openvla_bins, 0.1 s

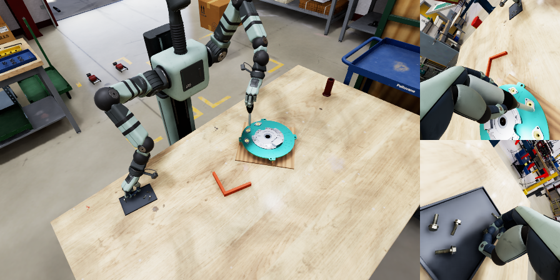R -339 245 1164, 6 69 72, -76 50 -42, 0, tips 16 35 89, 16 46 90, 6 37 55, -9 35 49. L 190 -176 1220, 7 71 70, 39 -67 63, 27, tips 13 -19 104, 21 -59 105, 5 -58 106, -9 -36 47. Base. Camera 983, -7 -69 -72

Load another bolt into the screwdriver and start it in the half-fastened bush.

128 128 128 128 128 128 0 128 129 127 128 128 127 128 128 128 128 128 128 128 128 128 128 128 128 38 128 128 128 128 128 128 128 128 128 128 128 128 128 128 128
